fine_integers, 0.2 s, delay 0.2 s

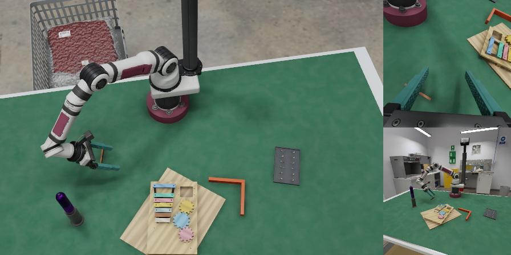R 239 -230 77, -10 69 -72, 97 22 8, 80. Camera 978 -49 1504, -50 7 -87, 16 99 -1
23874,-23033,7667,-15275,-19784,-7060,8000

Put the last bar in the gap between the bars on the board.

18924,-28008,5133,-18432,-16160,-8589,8000
